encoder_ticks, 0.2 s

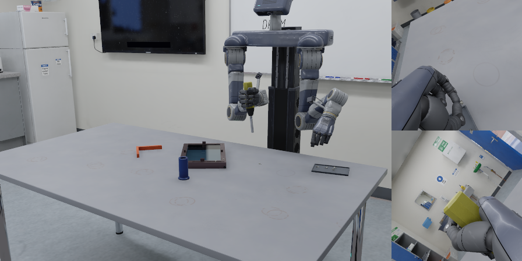R joints -38 25 -14 85 105 41 -18, 548 162 338, 63 76 14, 76 -65 7, 0, tips 36 63 103, 20 35 71, 5 34 71, -9 29 68, -21 28 67. L joints 31 5 19 113 31 -97 -28, 370 354 102, -1 -25 -97, -99 -12 3, 0, tips 18 -39 106, 19 -52 108, 7 -45 63, -10 -43 56, -22 -42 51. Torso joints 586. Base. Camera 1998 937 602, -78 -58 -24, -59 81 -2
1610,2337,1885,3016,3242,2513,1848,0,36,63,103,20,35,71,5,34,71,-9,29,68,-21,28,67,2396,2108,2260,3332,2398,947,1729,0,18,-39,106,19,-52,108,7,-45,63,-10,-43,56,-22,-42,51,586,0,0,2048

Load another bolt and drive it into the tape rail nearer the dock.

1609,2337,1886,3019,3252,2515,1834,0,33,74,96,21,44,53,5,45,56,-10,42,51,-22,40,45,2382,2163,2263,3240,2501,890,1820,0,18,-44,104,20,-48,105,7,-45,63,-10,-43,56,-21,-41,51,586,0,0,2048
